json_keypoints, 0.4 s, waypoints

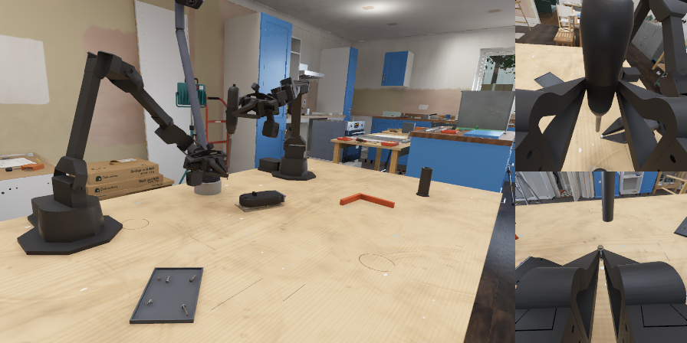R 201 -101 119, 93 3 -36, 3 -100 -1, 2. L 237 -108 301, -21 -93 -31, -98 19 8, 32. Camera 836 -689 337, -64 74 -23, 75 66 4
{"right": {"points": [89.6, -104.5, 162.6, 200.9, -89.6, 119.1, 201.6, -111.5, 118.9]}, "left": {"points": [262.3, 3.0, 338.2, 211.5, -103.2, 303.4, 262.4, -113.4, 299.1]}}

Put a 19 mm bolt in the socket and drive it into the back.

{"right": {"points": [96.9, -105.5, 160.6, 208.3, -91.7, 117.0, 208.9, -111.7, 116.9]}, "left": {"points": [262.3, 2.9, 338.4, 216.5, -104.3, 303.0, 257.5, -112.4, 299.5]}}
